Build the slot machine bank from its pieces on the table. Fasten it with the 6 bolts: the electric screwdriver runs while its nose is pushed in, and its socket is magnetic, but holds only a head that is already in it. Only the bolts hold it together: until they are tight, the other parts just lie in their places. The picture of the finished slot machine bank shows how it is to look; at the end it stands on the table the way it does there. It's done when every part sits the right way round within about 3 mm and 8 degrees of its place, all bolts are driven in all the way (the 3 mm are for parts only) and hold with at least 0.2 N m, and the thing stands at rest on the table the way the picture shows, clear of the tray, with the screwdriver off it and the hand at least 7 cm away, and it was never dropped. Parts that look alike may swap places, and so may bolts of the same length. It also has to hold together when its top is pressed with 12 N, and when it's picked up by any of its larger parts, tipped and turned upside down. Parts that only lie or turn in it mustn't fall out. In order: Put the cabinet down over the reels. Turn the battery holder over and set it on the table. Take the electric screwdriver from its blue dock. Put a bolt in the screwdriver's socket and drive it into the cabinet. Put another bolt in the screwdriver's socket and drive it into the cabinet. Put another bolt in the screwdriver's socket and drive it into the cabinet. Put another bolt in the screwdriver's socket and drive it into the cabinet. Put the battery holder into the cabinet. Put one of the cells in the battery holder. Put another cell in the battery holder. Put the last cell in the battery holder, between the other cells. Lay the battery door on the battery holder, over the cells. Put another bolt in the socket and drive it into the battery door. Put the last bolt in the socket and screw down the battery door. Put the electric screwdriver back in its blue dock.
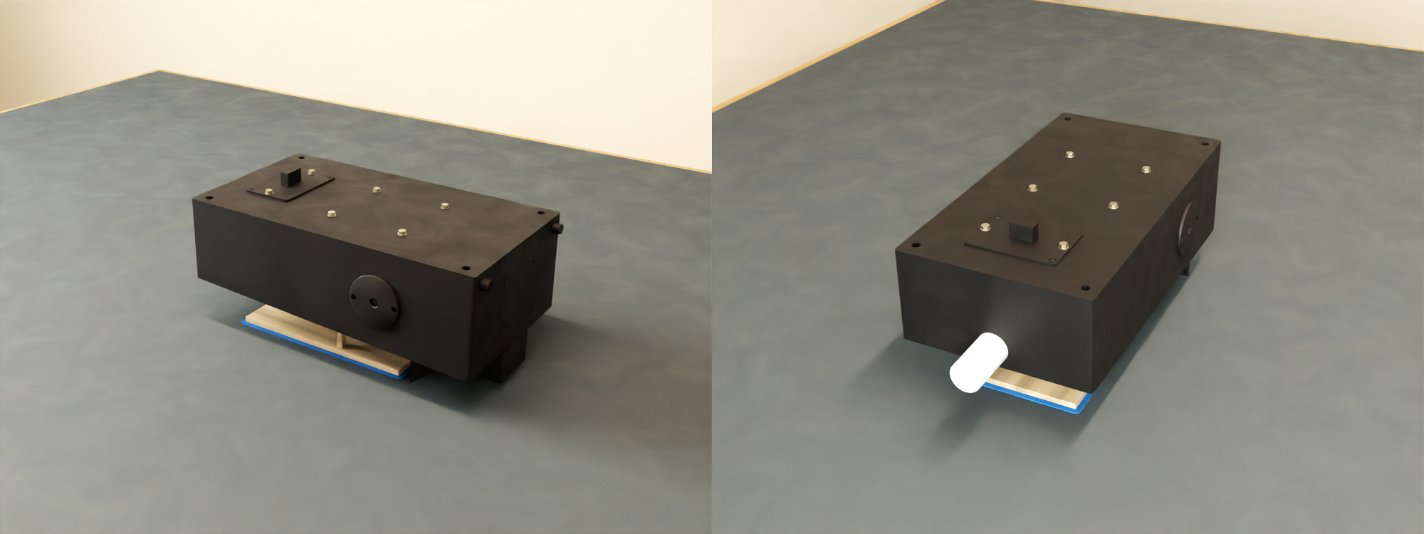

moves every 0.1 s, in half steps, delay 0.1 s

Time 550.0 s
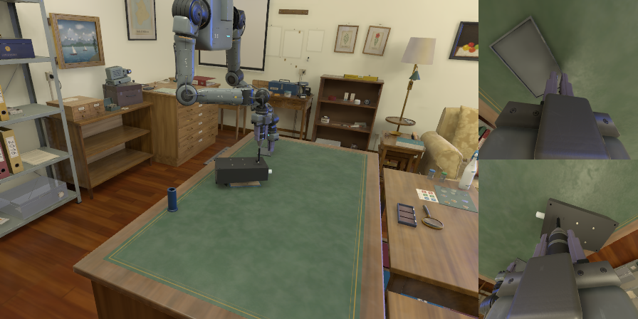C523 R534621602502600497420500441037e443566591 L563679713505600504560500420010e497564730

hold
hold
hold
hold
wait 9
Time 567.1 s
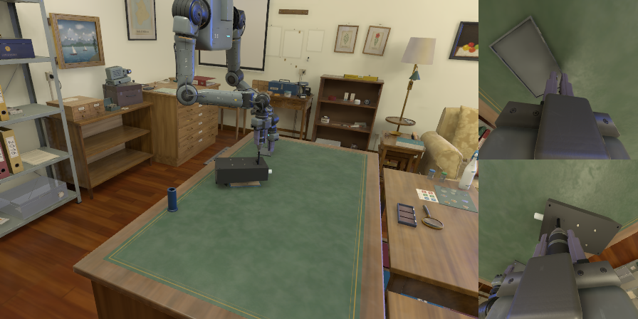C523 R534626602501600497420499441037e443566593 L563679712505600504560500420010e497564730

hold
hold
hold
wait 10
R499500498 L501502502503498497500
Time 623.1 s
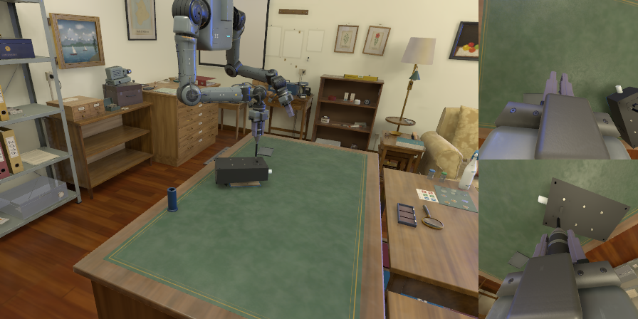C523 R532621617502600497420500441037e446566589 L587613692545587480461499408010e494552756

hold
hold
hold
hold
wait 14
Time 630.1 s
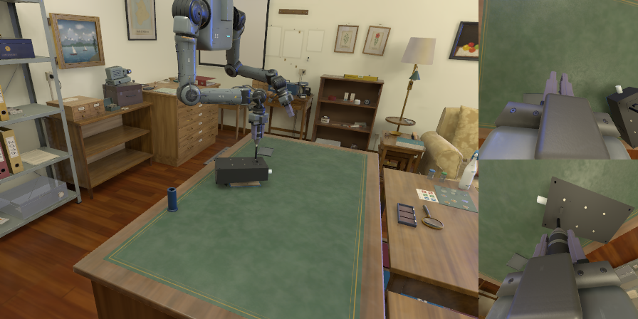C523 R532625617502600496420499440037e446566591 L587613692545587480461499408010e494552756

R500506500
R500506500498500501500
hold
R499508498
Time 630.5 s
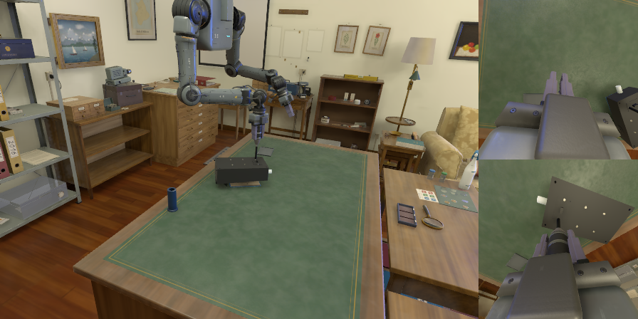C523 R532625617501600496420499440037e446566591 L587613692545587480461499408010e494552756

hold
hold
hold
R499508498
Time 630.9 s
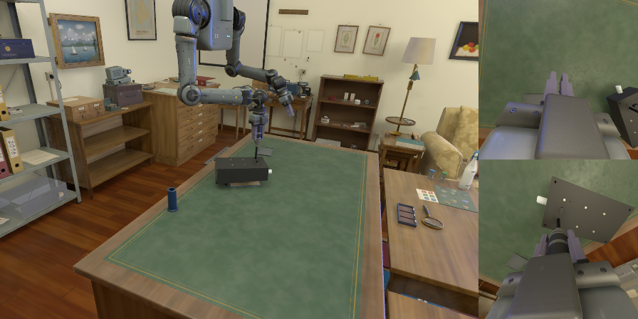C523 R532625617501600497420499441037e446566591 L587613692545587480461499408010e494552756

hold
R499508498
hold
R499508498
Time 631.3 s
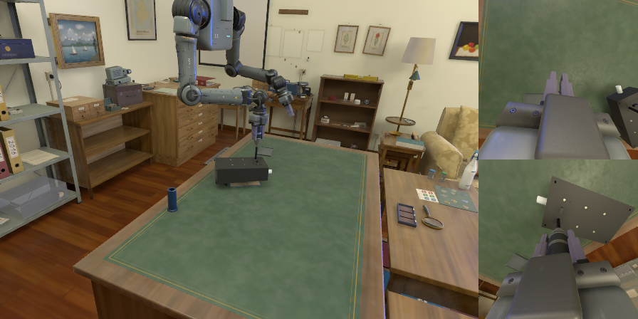C523 R532626617501600497420499441037e446566592 L587613692545587480461499408010e494552756

R499510498
hold
hold
hold
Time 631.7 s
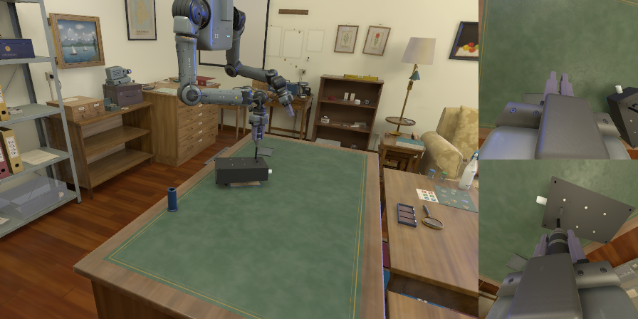C523 R532626617501600497420499441037e446566592 L587613692545587480461499408010e494552756

R497508499
hold
hold
R499508498
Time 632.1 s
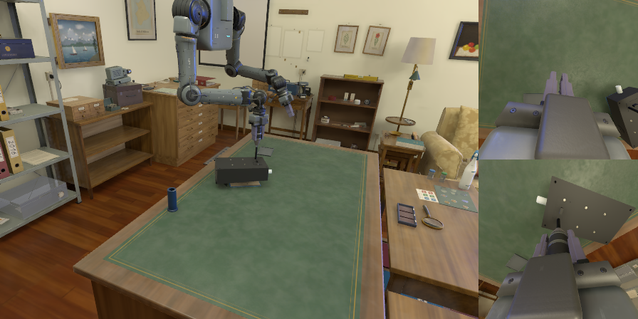C523 R532626617501600496420499441037e446566592 L587613692545587480461499408010e494552756

hold
hold
hold
hold
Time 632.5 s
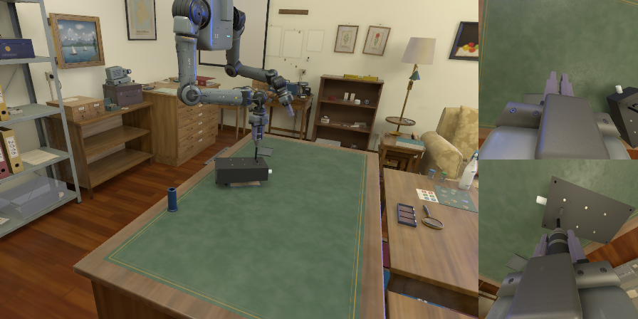C523 R532626617501600497420499441037e446566592 L587613692545587480461499408010e494552756

hold
hold
hold
hold
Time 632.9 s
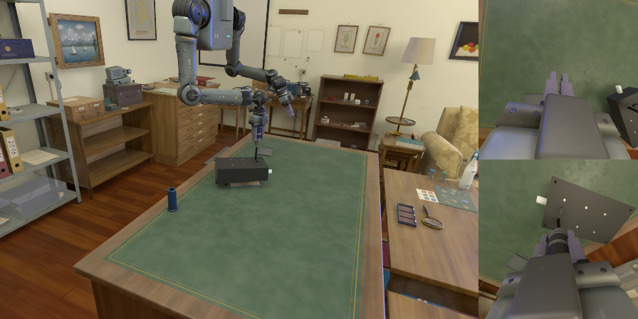C523 R532626617501600497420499441037e446566592 L587613692545587480461499408010e494552756

hold
hold
hold
hold
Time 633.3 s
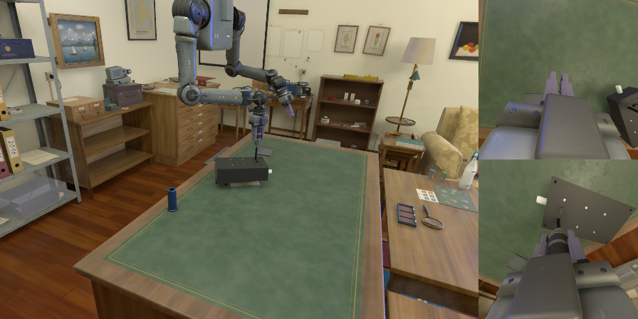C523 R532626617501600496420499440037e446566592 L587613692545587480461499408010e494552756

hold
hold
hold
hold
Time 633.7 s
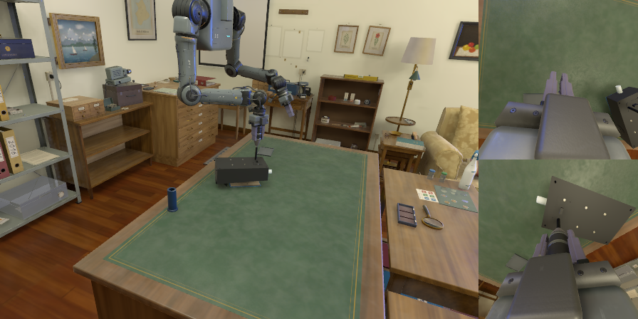C523 R532626617501600497420499441037e446566592 L587613692545587480461499408010e494552756

hold
hold
hold
hold
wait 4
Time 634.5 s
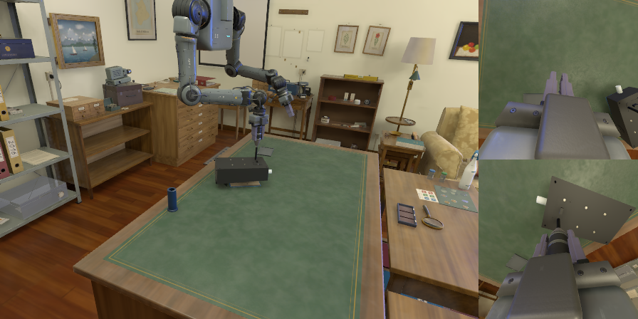C523 R532626617501600497420499441037e446566592 L587613692545587480461499408010e494552756

hold
hold
hold
hold
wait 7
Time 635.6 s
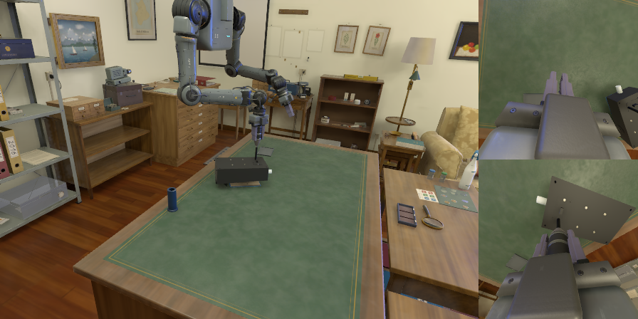C523 R532626617501600497420499441037e446566592 L587613692545587480461499408010e494552756

hold
hold
hold
hold
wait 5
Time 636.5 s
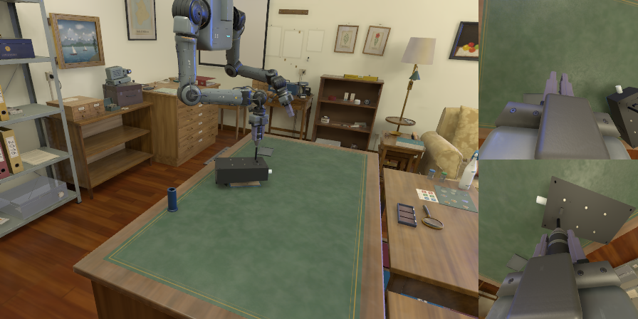C523 R532626617501600497420499441037e446566592 L587613692545587480461499408010e494552756

hold
hold
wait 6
R499502498
R497492499
